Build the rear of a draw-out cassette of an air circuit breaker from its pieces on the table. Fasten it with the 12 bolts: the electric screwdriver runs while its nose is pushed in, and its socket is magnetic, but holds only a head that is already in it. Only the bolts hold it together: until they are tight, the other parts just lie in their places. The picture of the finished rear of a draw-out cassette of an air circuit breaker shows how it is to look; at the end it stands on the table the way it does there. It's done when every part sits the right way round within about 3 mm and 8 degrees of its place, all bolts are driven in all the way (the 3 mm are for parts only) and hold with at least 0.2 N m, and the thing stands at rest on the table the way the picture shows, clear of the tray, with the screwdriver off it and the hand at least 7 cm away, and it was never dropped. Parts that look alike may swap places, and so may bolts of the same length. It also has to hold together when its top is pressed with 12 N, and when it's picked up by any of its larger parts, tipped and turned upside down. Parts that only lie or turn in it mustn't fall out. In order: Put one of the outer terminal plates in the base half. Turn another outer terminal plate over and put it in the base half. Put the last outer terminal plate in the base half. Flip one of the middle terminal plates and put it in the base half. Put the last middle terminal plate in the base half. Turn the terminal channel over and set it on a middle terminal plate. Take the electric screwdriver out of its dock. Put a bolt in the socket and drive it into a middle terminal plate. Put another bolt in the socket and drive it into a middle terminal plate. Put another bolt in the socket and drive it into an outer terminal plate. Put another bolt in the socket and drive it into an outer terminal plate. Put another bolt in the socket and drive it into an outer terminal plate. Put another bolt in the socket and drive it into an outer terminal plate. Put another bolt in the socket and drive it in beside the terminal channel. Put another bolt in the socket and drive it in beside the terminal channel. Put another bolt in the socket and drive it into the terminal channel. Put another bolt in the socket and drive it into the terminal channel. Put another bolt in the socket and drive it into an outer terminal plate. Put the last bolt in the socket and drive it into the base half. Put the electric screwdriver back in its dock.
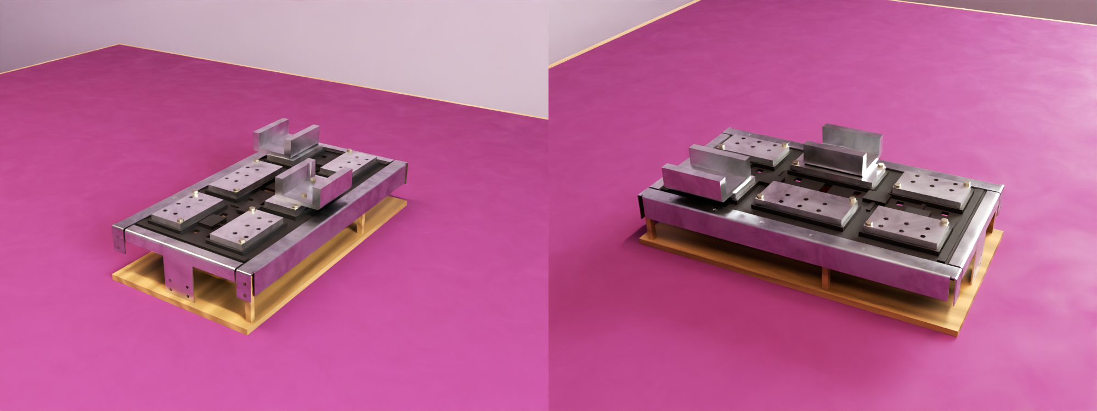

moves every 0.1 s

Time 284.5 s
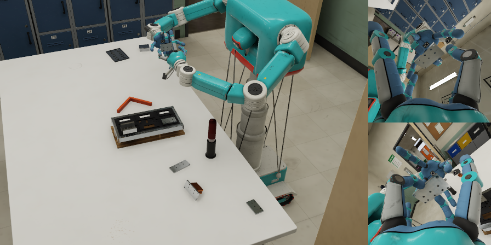C538 R478718675535491407503600492031t500479610i575500622m500523610r425500622e490730789 L481718668465492593406500465083t500548623i594500610m500452623r406500610e566727589

B550478481
L501498501 B549477484
R501498500 L501498500 B542477491
R503497495500499501500 L504498495500499500500 B529476501
R508496489500497501500 L509497489500497500500 B514475514
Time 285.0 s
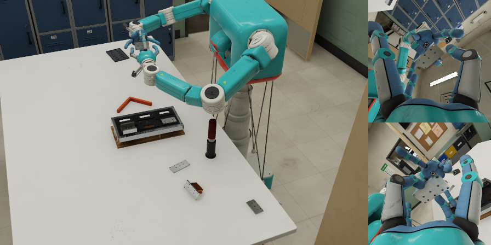C538 R451718679523491403502600492031t500479610i575500622m500523610r425500622e479730792 L453718673477492597403501477083t500548623i594500610m500452623r406500610e529727584

R510496485500496501500 L512496486500495501500
R509497486500496500500 L509498486500496501500
R499499501500500500500 L500499501500500500500
R495500512500503500500 L494499512500503499500
R498499510 L497499510
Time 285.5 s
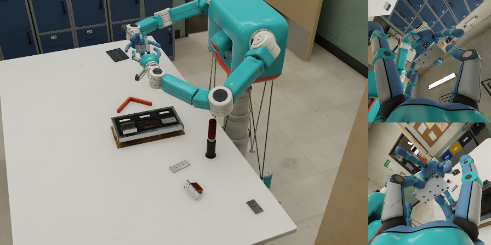C538 R453718673529491405503600492031t500479610i575500622m500523610r425500622e474730786 L456718666470491595405501470083t500548623i594500610m500452623r406500610e536727581

R502497503500501500500 L501498503
R501498501 L501499501
R500499502
hold
B500500500
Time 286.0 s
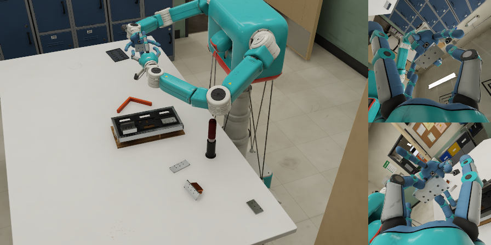C538 R453718674528491404503600492031t500479610i575500622m500523610r425500622e475730787 L455718668471491595404501471083t500548623i594500610m500452623r406500610e535727582

hold
R502498500
L500499499
R500499498 L500499498
hold
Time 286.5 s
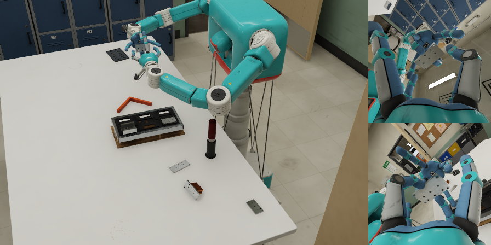C538 R453718674528491404503600492031t500479610i575500622m500523610r425500622e475730787 L455718667471491595404501471083t500548623i594500610m500452623r406500610e535727582

hold
hold
L501499500
hold
hold
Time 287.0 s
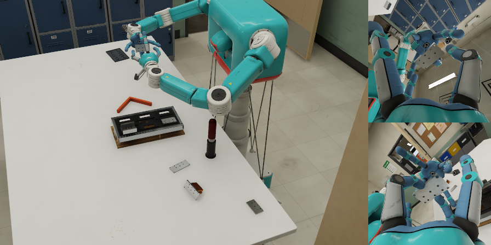C538 R453718673528491404503600492031t500479610i575500622m500523610r425500622e474730787 L456718667471491595404501471083t500548623i594500610m500452623r406500610e535727582

R501498501 L501498501
R500499501 L500499501
R500499502 L500499502
hold
hold
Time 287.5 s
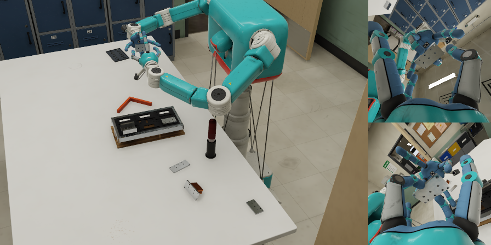C538 R453718674528491405503600492031t500479610i575500622m500523610r425500622e474730787 L455718667471491595404501471083t500548623i594500610m500452623r406500610e535727582

hold
hold
hold
hold
hold
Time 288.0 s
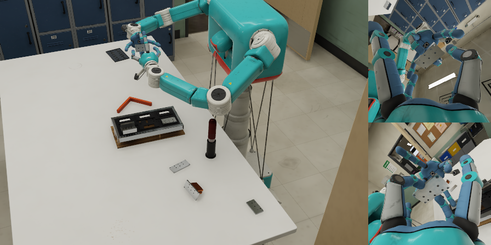C538 R453718674528491405503600492031t500479610i575500622m500523610r425500622e474730787 L455718667471491595404501471083t500548623i594500610m500452623r406500610e535727582

hold
hold
hold
hold
hold
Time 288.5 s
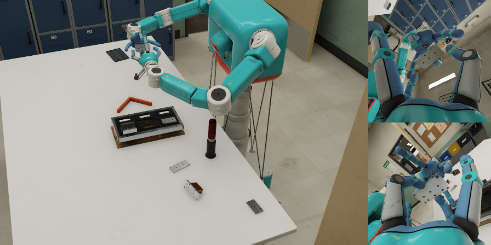C538 R453718674528491405503600492031t500479610i575500622m500523610r425500622e474730787 L455718667471491595404501471083t500548623i594500610m500452623r406500610e535727582

hold
hold
hold
hold
hold
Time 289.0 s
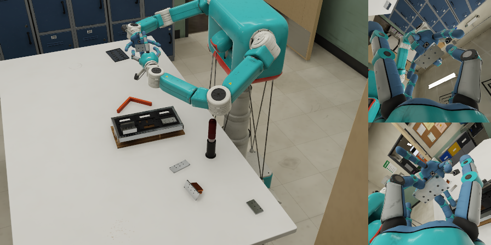C538 R453718674528491405503600492031t500479610i575500622m500523610r425500622e474730787 L455718667471491595404501470083t500548623i594500610m500452623r406500610e535727582

hold
hold
hold
hold
hold
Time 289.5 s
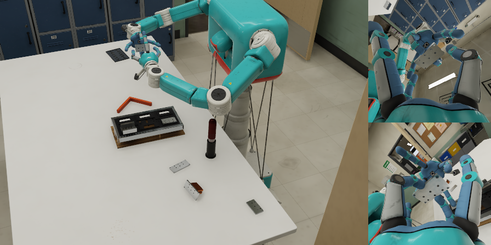C538 R453718674528491405503600492031t500479610i575500622m500523610r425500622e474730787 L455718667471491595404501470083t500548623i594500610m500452623r406500610e535727582

hold
hold
hold
hold
hold
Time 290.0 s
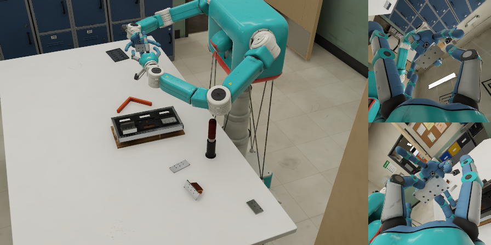C538 R453718674528491405503600492031t500479610i575500622m500523610r425500622e474730787 L455718667471491595404501470083t500548623i594500610m500452623r406500610e535727582

hold
hold
hold
hold
hold
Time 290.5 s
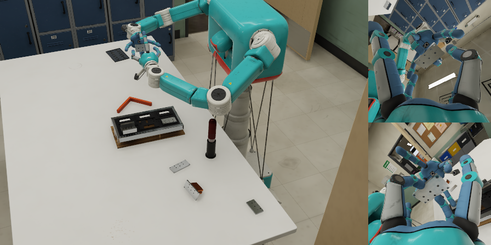C538 R453718674528491405503600492031t500479610i575500622m500523610r425500622e474730787 L455718667471491595404501470083t500548623i594500610m500452623r406500610e535727582

hold
hold
hold
hold
hold
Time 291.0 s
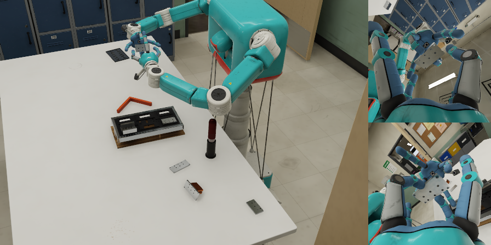C538 R453718674528491405503600492031t500479610i575500622m500523610r425500622e474730787 L455718667471491595404501470083t500548623i594500610m500452623r406500610e535727582

hold
hold
hold
hold
hold
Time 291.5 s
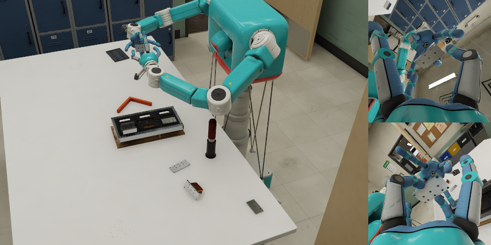C538 R453718674528491405503600492031t500479610i575500622m500523610r425500622e474730787 L455718667471491595404501470083t500548623i594500610m500452623r406500610e535727582

hold
hold
hold
hold
hold
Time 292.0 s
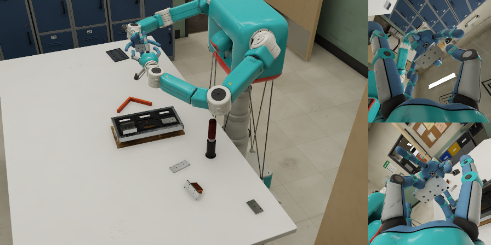C538 R453718674528491405503600492031t500479610i575500622m500523610r425500622e474730787 L455718667471491595404501470083t500548623i594500610m500452623r406500610e535727582

hold
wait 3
Li502500498m500501500r498500498
Lt500499500i503500498r497500498
L501499501t500498500i502500498m500502500r498500498
L500500503501501501500t500496500i501500499m500507500r499500499
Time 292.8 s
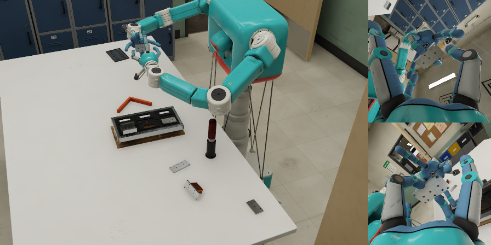C538 R453718674528491405503600492031t500479610i575500622m500523610r425500622e474730787 L455718668471491595404500471081t500547623i596500609m500453623r404500609e535727582

L499500505t500489499i497500502m500517498r503500502
R501498500 L499500506501501500500t500482497i495500504m500526495r505500504
L499499507t500501500i501500499m500496500r499500499
L499499507
L499498507500500501500
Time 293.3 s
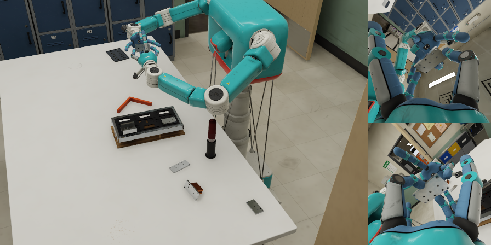C538 R453718674528491405503600492031t500479610i575500622m500523610r425500622e474730787 L454719671472490595404500472070t500543623i595500609m500460623r405500609e533728585

L499498507
L499497507
L500497505t500501500
L501498503
hold
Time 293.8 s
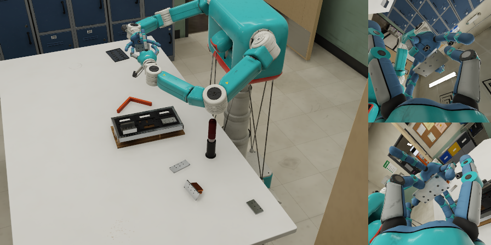C538 R453718674528491405503600492031t500479610i575500622m500523610r425500622e474730787 L454718673472490595404500472076t500545623i596500609m500455623r404500609e531729586

L501498501
hold
hold
hold
Rm500475481
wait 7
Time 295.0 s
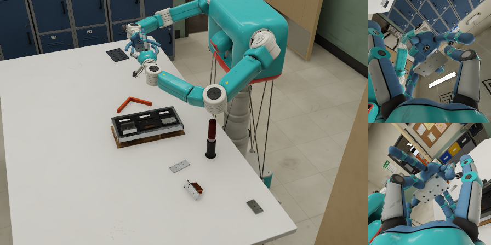C538 R453718674528491405503600492031t500479610i575500622m500523610r425500622e474730787 L454718674472490595404500472076t500545623i596500609m500455623r404500609e531728586

hold
hold
hold
hold
hold
